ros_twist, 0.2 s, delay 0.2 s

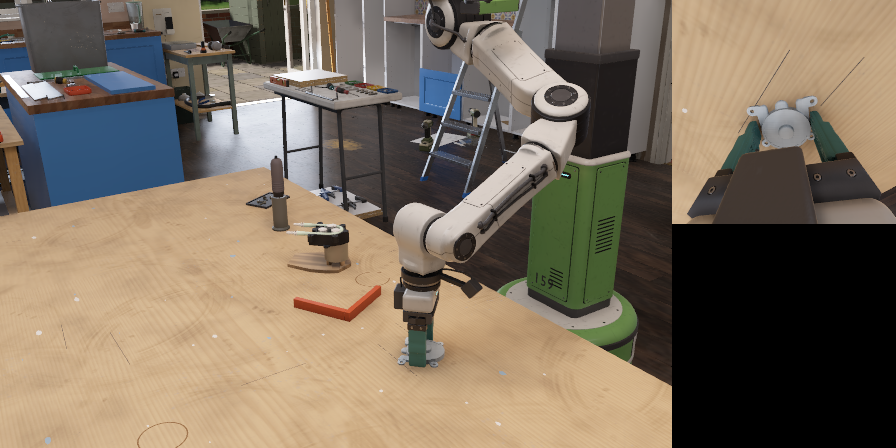R 670 341 13, 0 0 -100, -71 -70 0, 72. Base. Camera 1287 1175 645, -45 -82 -36, -87 49 -4

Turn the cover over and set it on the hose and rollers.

twist: {linear: {x: 0.001, y: -0.004, z: -0.004}, angular: {x: 0.00, y: 0.00, z: 0.00}}
gripper: {position: 0.056}
cmd_vel: {linear: {x: 0.000, y: 0.000}, angular: {z: 0.00}}
